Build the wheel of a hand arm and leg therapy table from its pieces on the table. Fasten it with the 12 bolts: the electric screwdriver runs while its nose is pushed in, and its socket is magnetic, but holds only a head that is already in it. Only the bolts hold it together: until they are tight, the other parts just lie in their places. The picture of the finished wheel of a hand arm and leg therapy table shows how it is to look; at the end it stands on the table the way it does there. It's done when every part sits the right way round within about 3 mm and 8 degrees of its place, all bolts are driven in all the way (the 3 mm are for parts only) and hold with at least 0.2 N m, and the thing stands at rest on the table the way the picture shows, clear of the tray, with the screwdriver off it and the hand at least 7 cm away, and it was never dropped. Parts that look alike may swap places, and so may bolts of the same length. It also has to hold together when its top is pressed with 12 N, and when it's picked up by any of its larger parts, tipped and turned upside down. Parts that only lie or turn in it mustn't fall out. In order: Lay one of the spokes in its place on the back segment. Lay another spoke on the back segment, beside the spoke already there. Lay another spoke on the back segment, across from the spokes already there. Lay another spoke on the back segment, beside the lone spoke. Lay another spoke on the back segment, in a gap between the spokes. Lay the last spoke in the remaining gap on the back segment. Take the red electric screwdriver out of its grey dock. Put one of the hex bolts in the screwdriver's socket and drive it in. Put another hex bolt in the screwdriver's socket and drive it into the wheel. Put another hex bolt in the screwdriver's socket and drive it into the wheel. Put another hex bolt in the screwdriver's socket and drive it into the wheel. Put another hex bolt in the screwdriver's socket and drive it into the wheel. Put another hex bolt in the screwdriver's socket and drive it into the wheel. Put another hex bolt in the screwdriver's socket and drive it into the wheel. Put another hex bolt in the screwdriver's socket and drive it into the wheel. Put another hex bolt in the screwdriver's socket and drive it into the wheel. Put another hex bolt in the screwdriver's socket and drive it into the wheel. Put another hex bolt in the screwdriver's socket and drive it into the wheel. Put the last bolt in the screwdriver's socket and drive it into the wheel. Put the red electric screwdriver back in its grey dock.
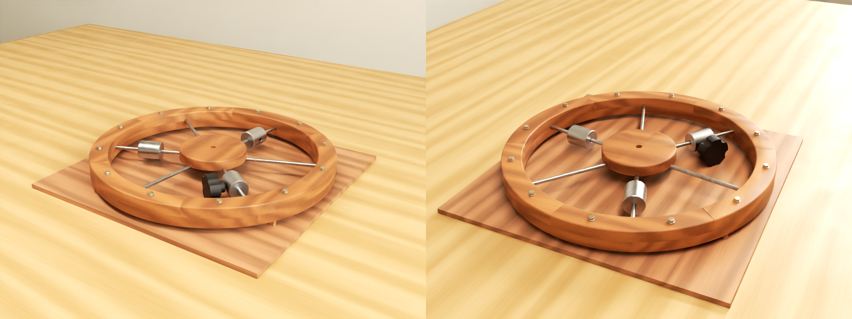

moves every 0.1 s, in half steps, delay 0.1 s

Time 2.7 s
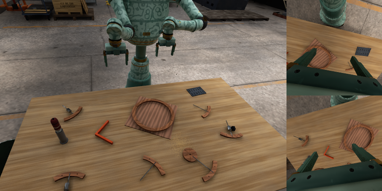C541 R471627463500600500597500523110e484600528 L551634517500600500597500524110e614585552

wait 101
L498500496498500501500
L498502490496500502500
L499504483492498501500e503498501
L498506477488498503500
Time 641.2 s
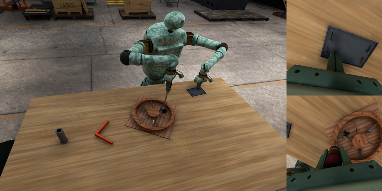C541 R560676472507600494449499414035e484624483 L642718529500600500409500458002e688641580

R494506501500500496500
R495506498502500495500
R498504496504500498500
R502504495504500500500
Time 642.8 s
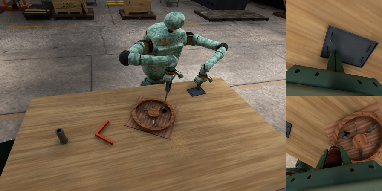C541 R560676472509600495449500414035e483625483 L642718529500600500409500458002e688641580

hold
L500498500
L500492500
L497484497498502501500
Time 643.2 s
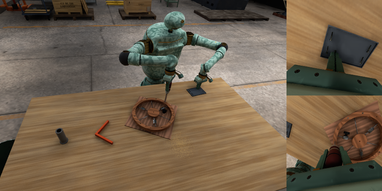C541 R560676471509600495449500414035e483625483 L642718529500600500409500458002e688640580

L488476492494508505500
R498506501 L477474484490516511500
L463478473482524519500
L453482464476530524500
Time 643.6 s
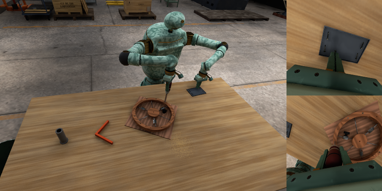C541 R560676471509599495449500414035e483625483 L639714528496600496407495464002e688639581

L450486457471536528500e503520512
R499506503 L445490452469538529500
L443488451465538529500
L441488452461536526500
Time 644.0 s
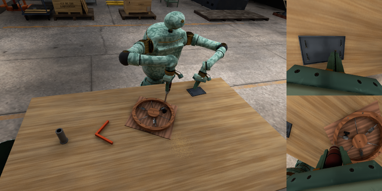C541 R560677472509599495449500414035e483625483 L628711519474595481404472491002e689643583

L444484453459536525500
L446484454456534524500
L446484454453532523500
R500506500 L446486454453528522500
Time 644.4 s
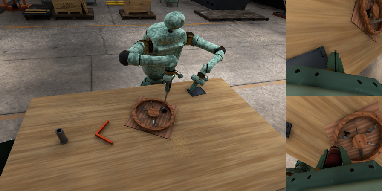C541 R560677472509599495449500414035e483625483 L615707507447577463415457532002e687654583

L444484455449526519500
L444484455448524517500
L447484456447522518500
R500506500 L448484458447520518500
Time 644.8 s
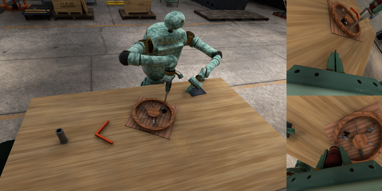C541 R560677472509599495449500414035e483625483 L603704497430553452430464562002e682666582

L450484457446516516500
L452484458445512514500
L457484463449510512500
L464486470457506511500
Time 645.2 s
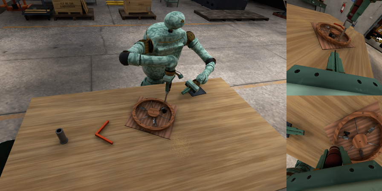C541 R560677471509600495449500414035e483625483 L592700488420524446442486580002e670684581

L473490479469504510500
R501506502 L482494489483502506500
L493498494492500501500
R501506502
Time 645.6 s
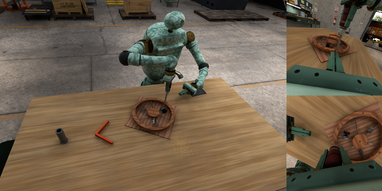C541 R560677471509600495449500414035e483625483 L587698484417509445444500583002e662692581

hold
R500506500
hold
hold
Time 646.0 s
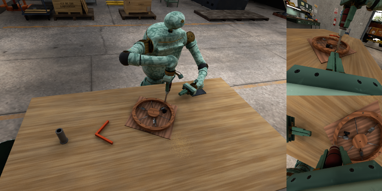C541 R560677472509600495449500414035e483625483 L587698484417509444444500583002e662692581

hold
hold
hold
hold
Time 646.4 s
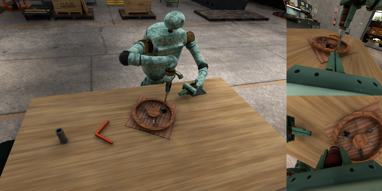C541 R560677471509600495449500414035e483625483 L587698484417509444444500583002e662692581

R500506500
hold
R498508501
hold
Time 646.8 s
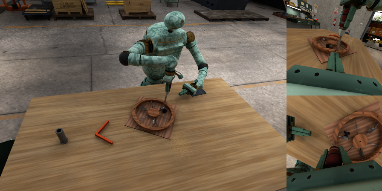C541 R560677471509600495450500414035e483626483 L587698484417509444444500583002e662692581

hold
hold
hold
hold
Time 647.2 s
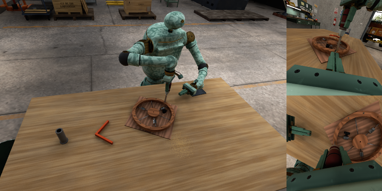C541 R560678472509599495449500414035e483626483 L587698484417509444444500583002e662692581

hold
hold
hold
hold
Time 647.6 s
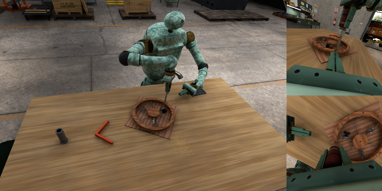C541 R560678472509599495449500414035e483626483 L587698484417509444444500583002e662692581

hold
hold
hold
hold
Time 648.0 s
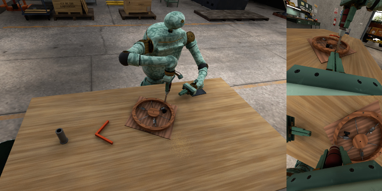C541 R560678472509599495449500414035e483626483 L587698484417509444444500583002e662692581

hold
hold
hold
hold
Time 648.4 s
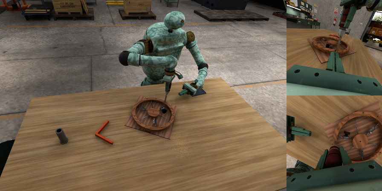C541 R560678472509599495449500414035e483626483 L587698484417509444444500583002e662692581

hold
hold
R500504500
R499498503500498500500
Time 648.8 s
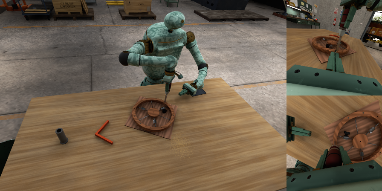C541 R560678471509599495449500414035e483626483 L587698484417509444444500583002e662692581

R499492503500496500500
R499490503500496500500 L498498501
R499486503500496500500
R499486503
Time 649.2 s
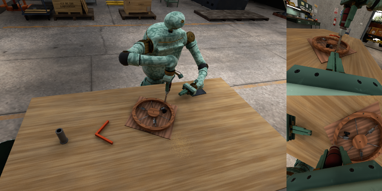C541 R560677472509599495451500413035e483625483 L587698484417509444444500583002e662692581

R501492502
hold
hold
hold
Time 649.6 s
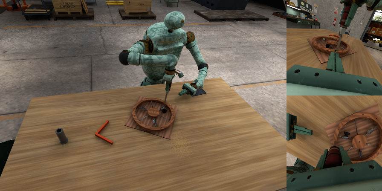C541 R560675472509599495452500412035e483625483 L587698484417509444444500583002e662692581

hold
R501490502
R503482503
R516468506500510500500
R529454511500522500500
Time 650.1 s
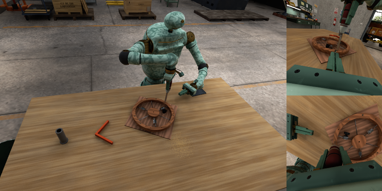C541 R561673472509599495451500413035e483624483 L587698484417509444444500583002e662692581

R548446518500540500500
R564444526500558500500
R573450530500566500500
R573456530498564501500
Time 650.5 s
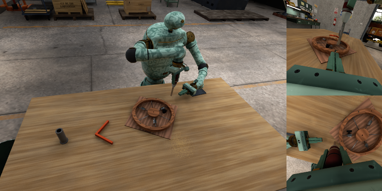C541 R572662476507600493424500435035e494618481 L587698484417509444444500583002e662692580

R563472528500552500500
R553488524499534498500
R538502520499518498500
R524506513
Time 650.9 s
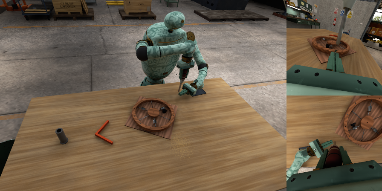C541 R586658482503599490406500465035e513614480 L587698484417509444444500583002e662692580

R510504507
R503500503500500500500
hold
hold
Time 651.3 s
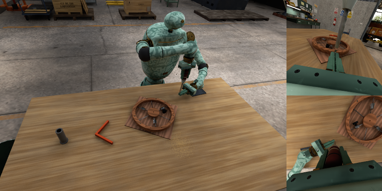C541 R588659483504599491406500465035e514614480 L587698484417509444444500583002e662692580

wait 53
R499498503
R501502502
R501506502
R501508502
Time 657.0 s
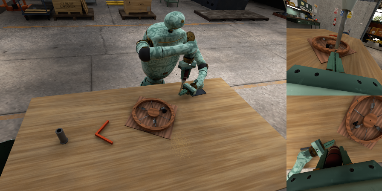C541 R588660483504599490406500465035e514615480 L587698484417509444444500583002e662692580

R501506502
R499504503
R499502503500498500500
R501500502500488500500
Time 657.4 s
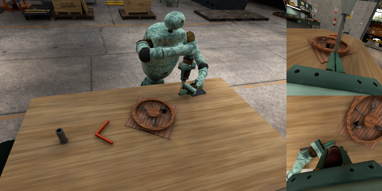C541 R588661483504599491407500464035e514616479 L587698484417509445444500583002e662692580

R501500502500478500500
R501498502500474500500
R502498504500472500500
R502498504500472500500
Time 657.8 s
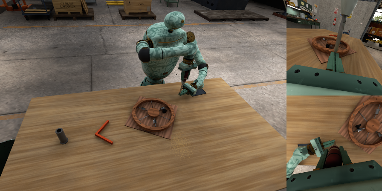C541 R588662483505599491413500450035e514616479 L587698484417509444444500583002e662692580

R499498503500472500500
R498498501502472499500
R496498500500472500500
R496500500500472500500
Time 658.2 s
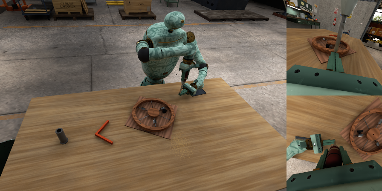C541 R588662483507599493426500433035e513616480 L587698484417509444444500583001e662692581

R498500501500472500500
R501498502498472501500
R502498504498472501500
R502498504500472500500
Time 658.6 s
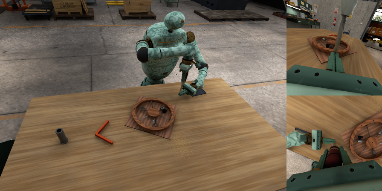C541 R588662483509599494444500417035e512616480 L587698484417509444444500583002e662692580

R499498503500472500500
R499498503500472500500
R499498503500472500500
R501498502500472500500
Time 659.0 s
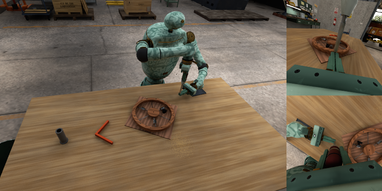C541 R588662484510599496464500407035e511615480 L587698484417509444444500583001e662692580

R501498502500472500500
R499498503500472500500
R499498503500472500500
R499500503500472500500
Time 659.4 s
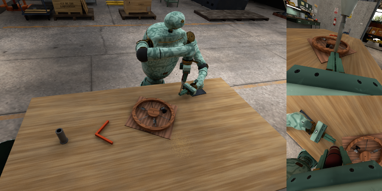C541 R589662484511599499485500401035e511615480 L587698484417509444444500583002e662692580

R499498503500472500500
R499498503500472500500
R499498503500474500500
R499500503500476500500
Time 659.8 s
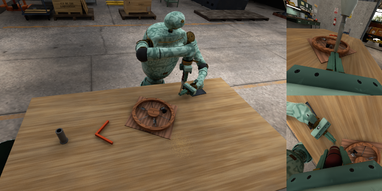C541 R588662484511599501506500400035e511615480 L587698484417509444444500583001e662692580

R499500503500482500500
R498498501500490500500
hold
hold
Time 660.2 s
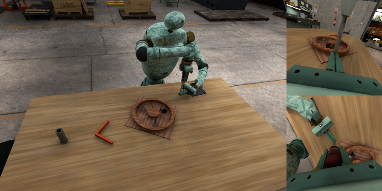C541 R588662484511599502514500401035e510615480 L587698484417509444444500583002e662692580

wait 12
L501498502500500500514
L501498502500500500508
R501498502
hold
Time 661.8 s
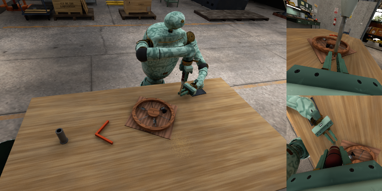C541 R588662484511599502514500401035e510615480 L587698484417509444444500583009e662692580

L501498502
R497494499 L507498506499502498500
R492494493500502500500 L515500513496502491500
R482496480500510500500 L524504518493504479500
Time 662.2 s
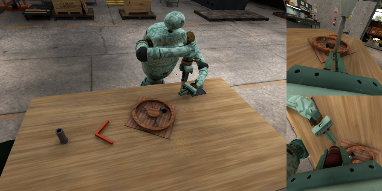C541 R588662484511599502514500401035e510615480 L589698485417510445445501583009e664691581

R471500460500522500500 L531508521490508467500
R458504442500540500500 L532510523486512454500
R451508430500556500500 L532510523481516445504
R447512427500564500500 L532510523480520441500
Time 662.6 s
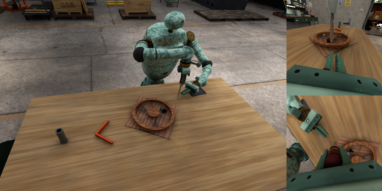C541 R583663475511599500497501400035e505616480 L594700489418525448452520585009e671684582

R450516433498564501500 L531510525482522440500
R457520445498550501500 L534510526483526439500
R467520460500530500500 L536508525487530442500
R478514475500514500500 L535506524488534444500
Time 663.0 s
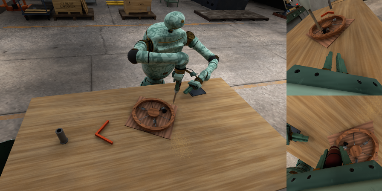C541 R572667461510599496454501411035e497619480 L601703494428553455481548586013e680668579

R488508488 L536506525490536445500
L537506527494540448500
L535506528495542450500
L535506528497544451500
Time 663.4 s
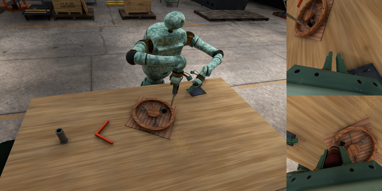C541 R569669457510599495449501414035e495621480 L610704499444576467526553581013e683654575

L535506528500546452500
L534504526503550454500
L536506525507550457500
L532510523509546461500
